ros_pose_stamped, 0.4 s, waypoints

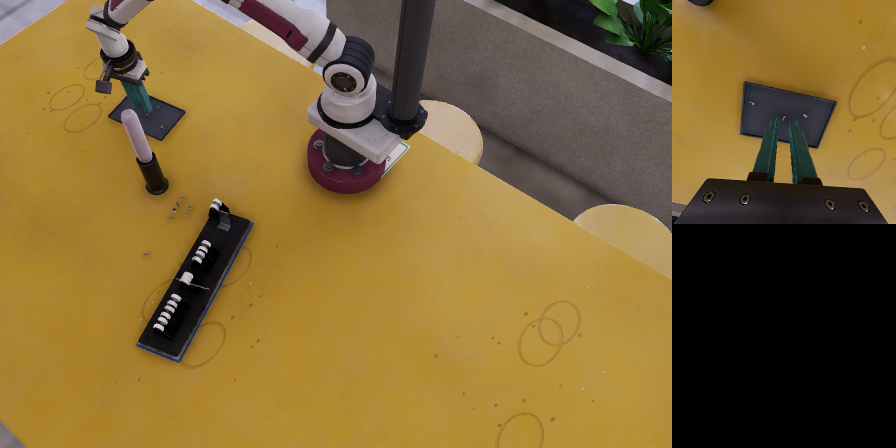R 183 -437 801, -6 -1 -100, 30 -95 -1, 14. Camera 673 495 1875, -41 -32 -85, -62 79 0
pose: {position: {x: 0.1827, y: -0.4371, z: 0.8007}, orientation: {x: 0.988, y: 0.152, z: -0.029, w: 0.001}}
gripper: {position: 0.0140}

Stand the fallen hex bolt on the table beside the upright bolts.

pose: {position: {x: 0.1723, y: -0.4383, z: 0.7997}, orientation: {x: 0.999, y: -0.030, z: -0.028, w: -0.004}}
gripper: {position: 0.0110}
